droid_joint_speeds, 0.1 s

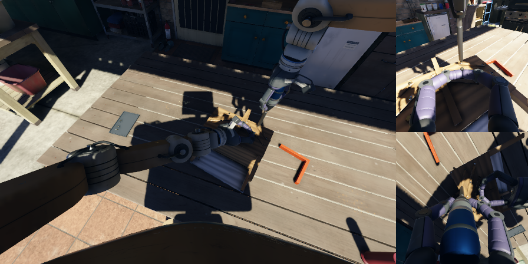R joints 111 16 -125 70 -69 28 23, 487 -245 278, 0 0 -100, -50 87 0, 22, tips 0 -21 145, 0 18 146. L joints 46 -5 -85 59 2 -9 139, 460 -197 180, 47 -82 -33, -87 -50 0, 0, tips 0 7 130, 0 -6 131. Torso joints 589. Base. Head 0 55. Camera 91 -2 687, 57 0 -82, 0 -100 0

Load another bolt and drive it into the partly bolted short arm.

[0.27, 0.02, 0.06, 0.08, -0.21, 0.16, -0.04, 0.94, 0.000, 0.000, 0.000, 0.000, 0.000, 0.000, -0.15, -0.06, -0.03, -0.09, 0.36, 0.22, -0.18, 1.00, 0.000, 0.000, 0.000, 0.000, 0.000, 0.000, 0.000, 0.000, 0.000, 0.00, 0.00, 0.00]
